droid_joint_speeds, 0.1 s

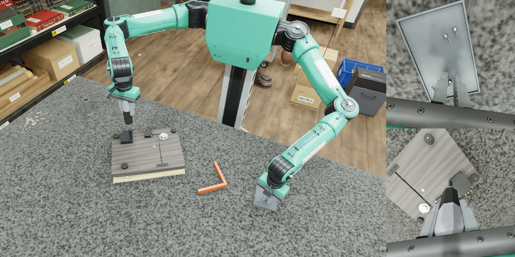R joints 84 44 -81 86 85 -94 37, 664 -286 1007, 0 0 -100, 9 -100 0, 32. L joints 61 45 -78 75 73 -76 11, 655 361 775, -1 0 -100, 31 95 0, 11. Torso joints 659. Base. Camera 1359 272 1751, -67 -25 -69, -40 91 6

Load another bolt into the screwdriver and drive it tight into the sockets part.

[0.00, 0.00, 0.00, 0.00, 0.00, 0.00, 0.00, 0.80, 0.00, 0.00, 0.00, 0.00, 0.00, 0.00, 0.00, 0.81, 0.000, 0.000, 0.000, 0.00]
